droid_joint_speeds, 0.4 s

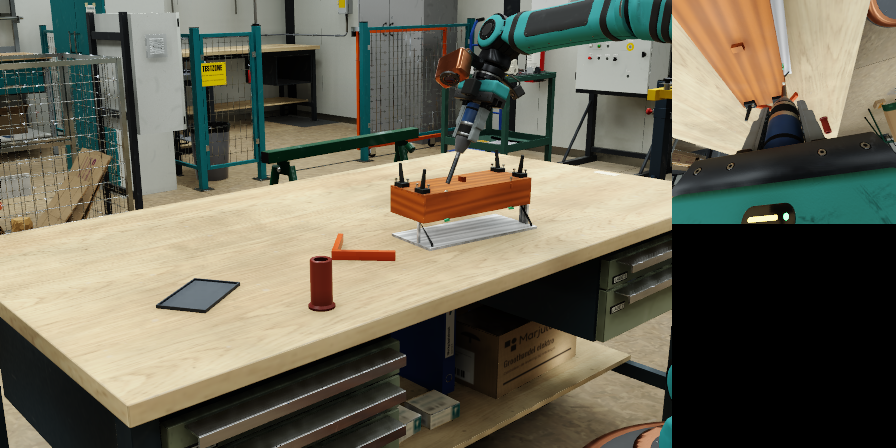R joints 6 0 98 26 85 -99, 657 38 234, 1 44 -90, -100 1 0, 37. Camera -587 1229 505, 80 -54 -26, -57 -82 -2

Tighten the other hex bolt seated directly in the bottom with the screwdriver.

[0.02, 0.00, -0.04, -0.01, 0.05, 0.00, 0.76]
